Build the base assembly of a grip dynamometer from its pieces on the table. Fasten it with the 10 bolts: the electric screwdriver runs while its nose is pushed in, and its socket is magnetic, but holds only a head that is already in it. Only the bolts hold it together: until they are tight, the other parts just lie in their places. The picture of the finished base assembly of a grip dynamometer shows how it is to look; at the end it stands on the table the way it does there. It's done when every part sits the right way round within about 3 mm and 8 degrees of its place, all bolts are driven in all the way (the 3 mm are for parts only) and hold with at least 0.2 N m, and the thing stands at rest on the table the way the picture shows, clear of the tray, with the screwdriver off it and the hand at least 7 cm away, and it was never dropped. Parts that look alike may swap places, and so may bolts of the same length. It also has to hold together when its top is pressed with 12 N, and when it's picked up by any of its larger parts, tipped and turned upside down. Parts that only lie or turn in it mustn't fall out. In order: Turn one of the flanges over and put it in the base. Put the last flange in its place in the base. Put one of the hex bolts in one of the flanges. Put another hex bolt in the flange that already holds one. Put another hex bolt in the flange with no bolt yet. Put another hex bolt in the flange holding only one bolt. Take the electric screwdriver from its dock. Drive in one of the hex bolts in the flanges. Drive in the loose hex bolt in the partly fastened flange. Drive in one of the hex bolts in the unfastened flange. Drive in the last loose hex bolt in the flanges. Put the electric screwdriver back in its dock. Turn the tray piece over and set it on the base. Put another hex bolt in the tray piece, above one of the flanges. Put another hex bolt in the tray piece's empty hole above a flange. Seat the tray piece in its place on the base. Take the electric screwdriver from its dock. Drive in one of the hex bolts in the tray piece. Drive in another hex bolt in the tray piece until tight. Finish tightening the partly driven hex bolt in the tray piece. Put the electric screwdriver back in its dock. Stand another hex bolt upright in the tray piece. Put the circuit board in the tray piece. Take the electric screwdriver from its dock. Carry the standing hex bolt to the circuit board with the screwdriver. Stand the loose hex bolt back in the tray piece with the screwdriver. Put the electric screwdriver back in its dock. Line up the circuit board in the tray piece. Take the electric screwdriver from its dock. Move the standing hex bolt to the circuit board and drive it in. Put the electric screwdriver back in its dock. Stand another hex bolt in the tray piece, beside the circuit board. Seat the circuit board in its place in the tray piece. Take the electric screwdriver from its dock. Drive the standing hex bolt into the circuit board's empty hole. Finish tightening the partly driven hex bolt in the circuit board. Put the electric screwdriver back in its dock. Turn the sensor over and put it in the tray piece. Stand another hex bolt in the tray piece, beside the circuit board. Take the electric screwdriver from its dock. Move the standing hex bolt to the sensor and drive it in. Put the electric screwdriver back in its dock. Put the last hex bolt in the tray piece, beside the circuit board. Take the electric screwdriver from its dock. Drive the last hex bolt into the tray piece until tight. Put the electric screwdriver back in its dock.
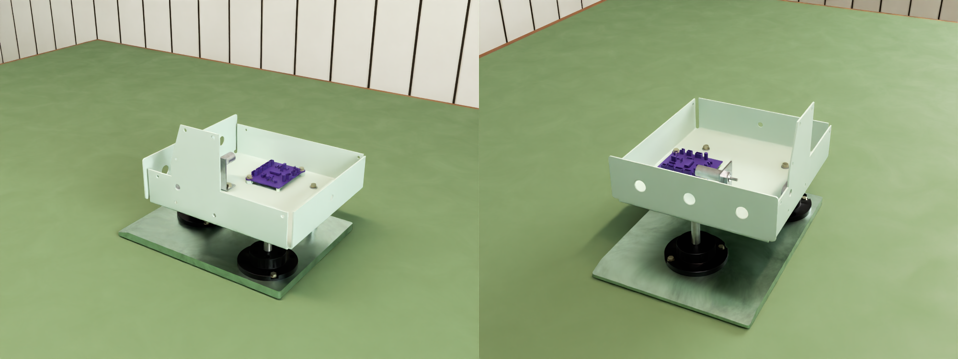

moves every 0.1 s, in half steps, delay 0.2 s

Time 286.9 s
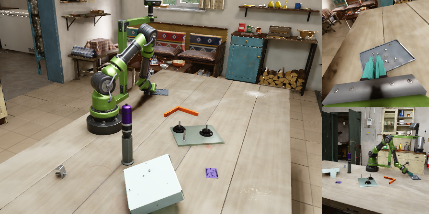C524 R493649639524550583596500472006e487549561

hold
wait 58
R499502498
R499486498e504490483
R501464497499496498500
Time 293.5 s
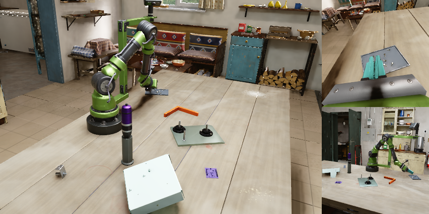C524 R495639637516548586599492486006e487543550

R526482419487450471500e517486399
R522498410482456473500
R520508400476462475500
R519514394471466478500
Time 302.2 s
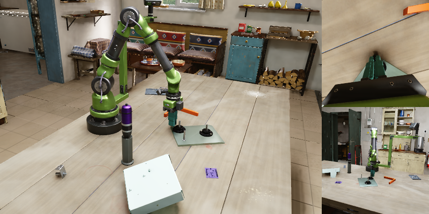C524 R520647520503600498557500582006e472527521

R499506498
hold
R500502500
R500502500
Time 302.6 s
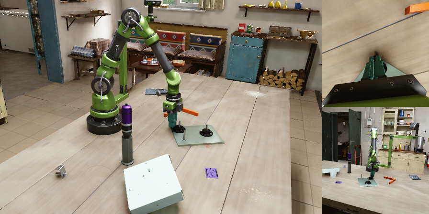C524 R520648520503600498557500582006e473528521

hold
hold
hold
hold
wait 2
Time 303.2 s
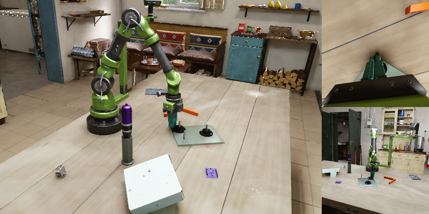C524 R520648520503600498557500582006e473528521

hold
R498502501
hold
R498504501
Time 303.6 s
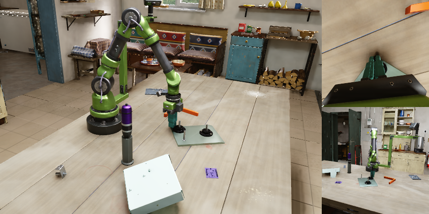C524 R520648520503600498557500582006e473528521

hold
hold
hold
hold
hold
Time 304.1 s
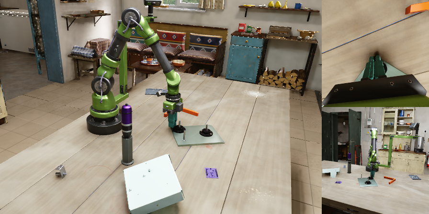C524 R520648520504600498557499582006e473528521

hold
hold
R500502500
R502502499
R504502498
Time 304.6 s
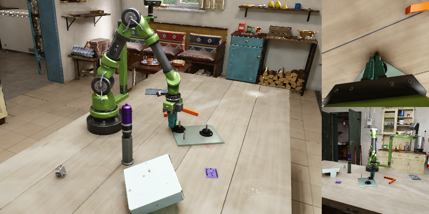C524 R520648520504600498557500582006e473528521

R503502497
R503502497
hold
R502502499497500499500
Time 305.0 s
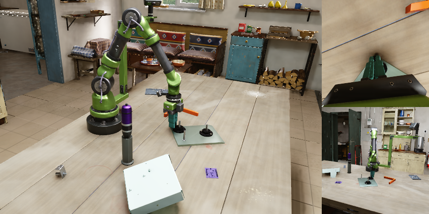C524 R520648520503600499557499582006e473528521

R504502498497500497500
R502504499496500495500
R502504499498500494500
R502504499498500494500
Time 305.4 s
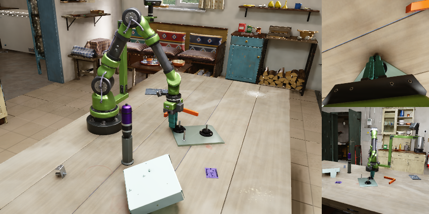C524 R520649520505600496557500582006e473528522

R500504500498500494500
hold
hold
hold
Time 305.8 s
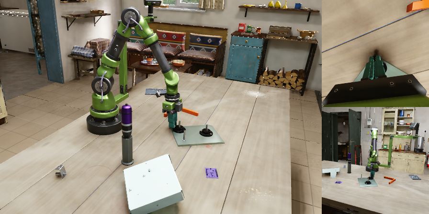C524 R520649520508600495557499582006e472527523

hold
hold
hold
hold
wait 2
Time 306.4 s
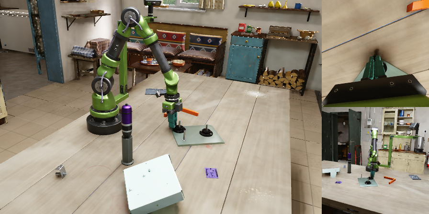C524 R520649520508600495557499582006e472527523

R500504500497500499500
R500504500496500495500
R500506500493500490500
R500506500493500488515
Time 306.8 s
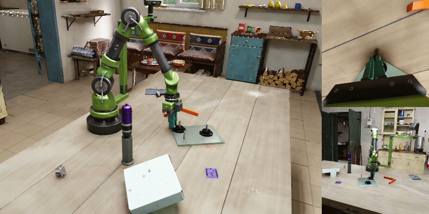C524 R520649520509599494557500582006e472527524

R500506500495500493504
R500502500
R498492501
R498480501500500500518
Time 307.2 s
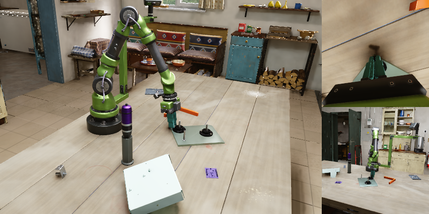C524 R520649520515598490557500582006e470527526

R500472500
R500474500
R500484500
hold
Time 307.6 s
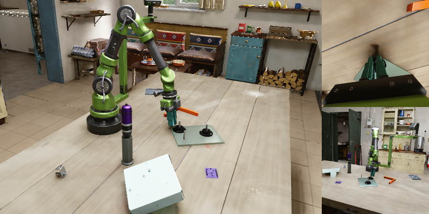C524 R520645520515598490557500582024e466525525

hold
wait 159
R501498502
R500486511500496500500
R501474528500490500504
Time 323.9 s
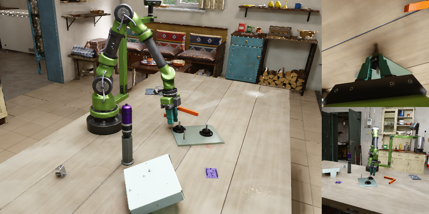C524 R520643520515598490557500582024e465525525

R509480557503478501500
R518496586503468503503
R519504603502462504500
R519504609503458501504
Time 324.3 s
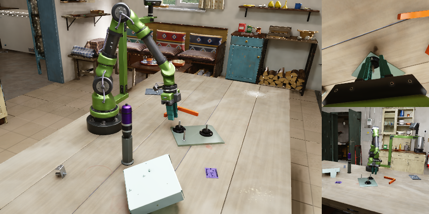C524 R522640531515599493545499589024e463524527

R514504612502458499500
R506502611504458498500
R500502611504460498500
R497502608504462498500
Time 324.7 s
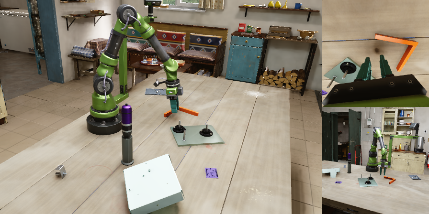C524 R525641552516599498519499598027e468526532

R494502607502462499500
R491504606501462497503
R489504610503462497500
R488504612503462497500
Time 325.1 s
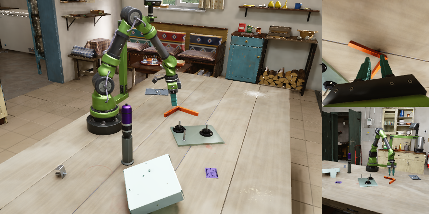C524 R524641575516599504491498600031e472530539

R482502610503462497500e526524530
R477502608502464495500e530524524
R473502603502464495500e532528523
R470500602502464495500e530530529
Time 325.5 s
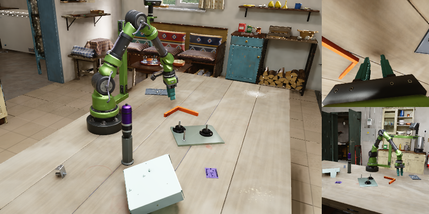C524 R520642601517598511461497592031e478534546

R466502602502466495500e529534531
R461504602501466493500e530538533
R464502594501468493500e528540534
R470500581502472495500e524538531
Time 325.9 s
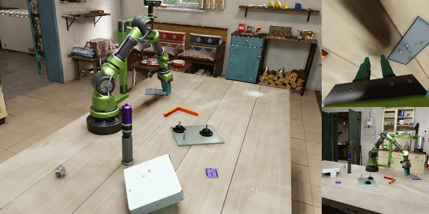C524 R513642621517597515441498580031e484542553

R479508557503482497500e523534523
R489516531501492497500
R497514512502496499500e513516505
hold
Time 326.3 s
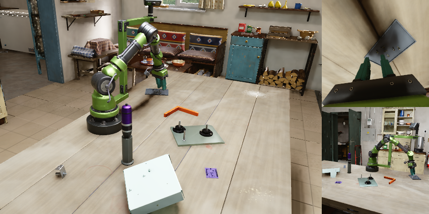C524 R507643636518596519428500569031e488549559

R502500499500500500500
R500500500
hold
hold
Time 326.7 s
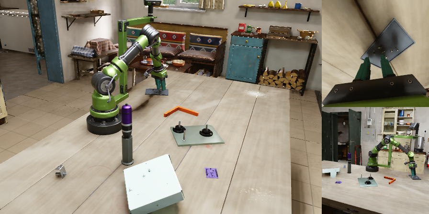C524 R507644636518596519427500568031e489550559

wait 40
R500500500500500500481
R500502500
R501506502e510508498
R501512502
R503516503e513516501
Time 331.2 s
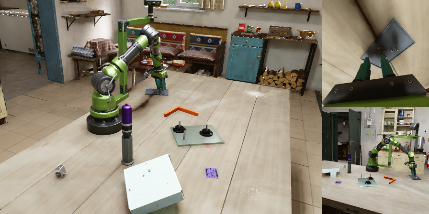C524 R507645637518596519427500568019e490551559

R502516504
R502516504
R502514504
R501512502
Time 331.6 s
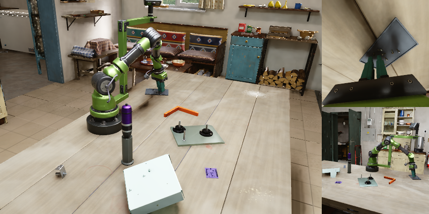C524 R508648637518596519427500568012e492553559

R501510502
R501508502
R500506500
hold
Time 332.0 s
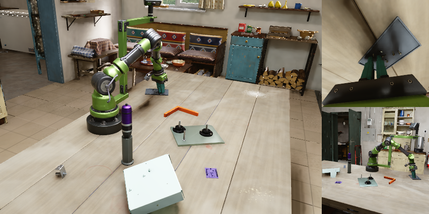C524 R508651638518596519427500568012e492555560

R500502500500500500488
hold
hold
hold
hold
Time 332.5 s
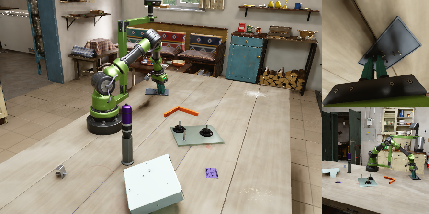C524 R508651638518596520427500568006e492555561

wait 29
R499498498
R499482498
R503468492500504500500
R510470467501514502500
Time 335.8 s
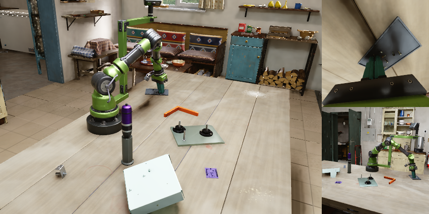C524 R508649638518596520427500568006e492554560

R516482441499526503500
R520492420499536503500
R521500408498540501500
R520504404498540501500
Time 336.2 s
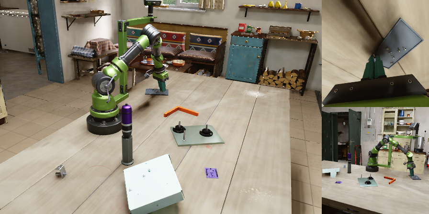C524 R511645627520597516440499580006e490547553

R517504403498542501500e487470455
R517504403498542501500
R516504406499540498500
R511502415499536498500
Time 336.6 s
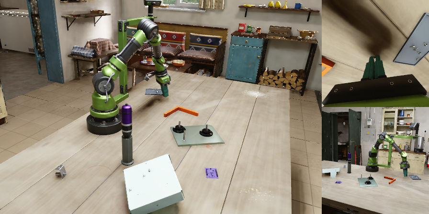C524 R515646603524597508470499595006e487540543

R507504430499530498500
R503512457499520498500
R502518480500510500500
R499520494
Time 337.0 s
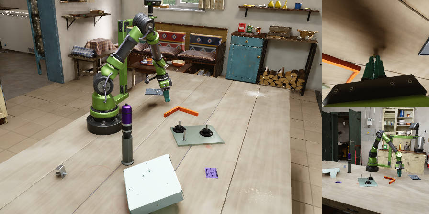C524 R516648591526597504488499599006e483536539

R499518498
R499514503
R501510502
R501506502
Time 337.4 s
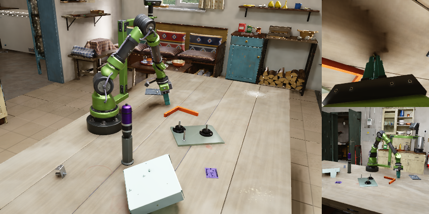C524 R516651591525597504489499599006e485537540

R500504500500500500514
R500502500500500500506
hold
hold
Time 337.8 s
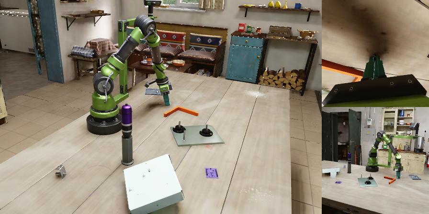C524 R516651591525597504489499599013e485537541

R501502497500500500496
R499492503501500506500
R498486501499500518505
R496488500497500534500
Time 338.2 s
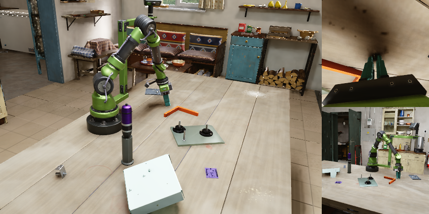C524 R516650591522597503489500599012e485537540

R494494501496500545508
R491496500494500553500
R489496500495500554503
R489494500495498554500
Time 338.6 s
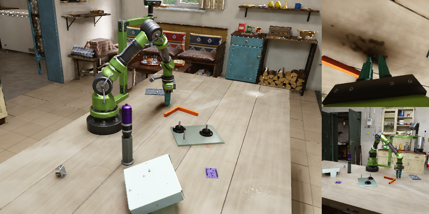C524 R515649590494600500490500599020e495544534

R491490500495498554503e551566497
R493490499495500554500
R493490499494500553500
R491490500494500553500
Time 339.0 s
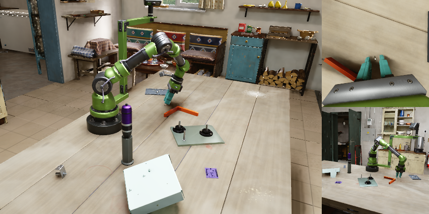C524 R514647590452587496490499599026e506558533

R493488499494500553505
R495488498494500551500
R496488500496500545500
R496490500496500537500
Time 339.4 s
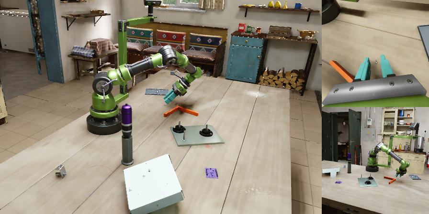C524 R513645590426567492489500599031e512573539

R497492499498500525500
R498496501498500512500
R498498501500500504504
R500500500
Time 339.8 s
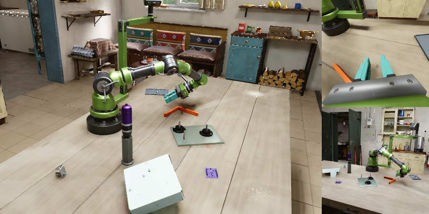C524 R512643590415551492490499599031e513581543

hold
hold
R500500500500500500497
hold
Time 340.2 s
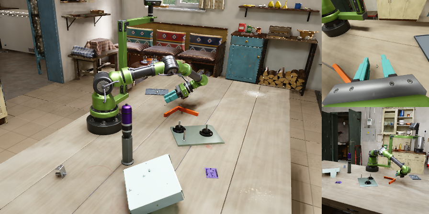C524 R512643590414551491490499599035e513582543

hold
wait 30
R500502500500500500480
R500504500
R500508500500498500500
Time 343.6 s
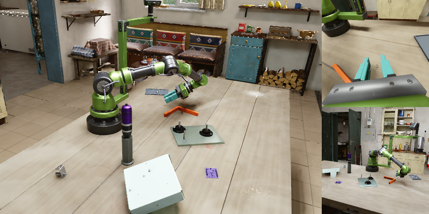C524 R512644590414551491490499599032e513582543

R498514501
R497518499500498500500
R497516499500498500500
R498514501
